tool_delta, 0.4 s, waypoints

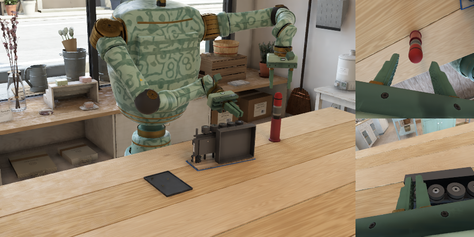R 226 519 1578, 53 26 -81, -83 -1 -55, 6. L 403 450 1721, 1 100 1, -99 1 11, 56. Base. Camera 680, 0 32 95, 100 -1 0

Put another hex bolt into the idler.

R496498503500499500494 L500500500
